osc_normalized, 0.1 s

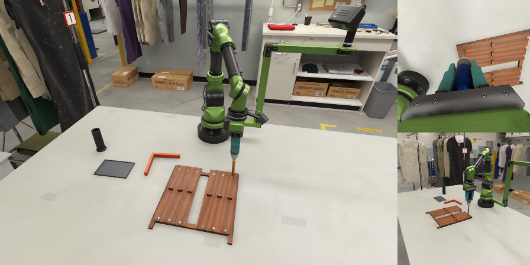R 300 137 169, 2 2 -100, 100 1 2, 34. Camera 987 174 691, -80 -21 -56, -24 97 -2

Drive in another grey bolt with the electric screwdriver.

[-0.001, 0.004, -0.004, 0.000, 0.000, 0.000, 0.49]
